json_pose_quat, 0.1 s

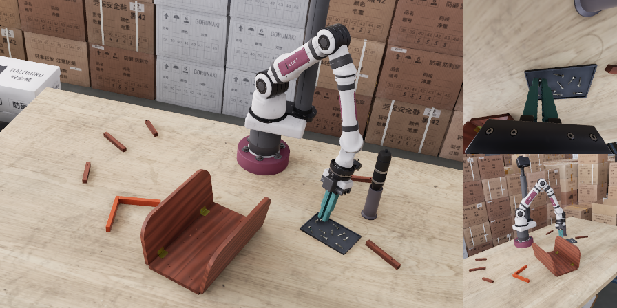R 238 231 26, 18 -13 -97, 60 80 1, 6. Camera 1606 227 1195, -79 -16 -59, -25 97 7
{"arm": {"position": [0.238, 0.231, 0.026], "rotation": [0.108, 0.313, 0.943, -0.033], "gripper": 0.006}}

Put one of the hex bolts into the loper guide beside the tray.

{"arm": {"position": [0.226, 0.222, 0.037], "rotation": [0.062, 0.319, 0.946, -0.016], "gripper": 0.000}}
